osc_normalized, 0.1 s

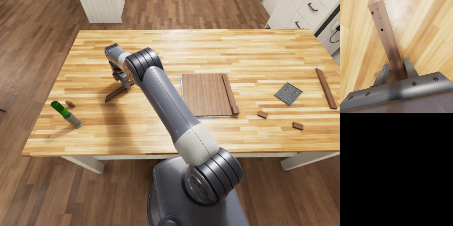R 661 257 775, 0 0 -100, -85 -53 0, 44. Base. Camera 8 140 1480, 50 -11 -86, -22 -98 0

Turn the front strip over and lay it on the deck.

[0.000, 0.000, 0.000, 0.000, 0.000, 0.000, 0.68, 0.000, 0.000, 0.000]
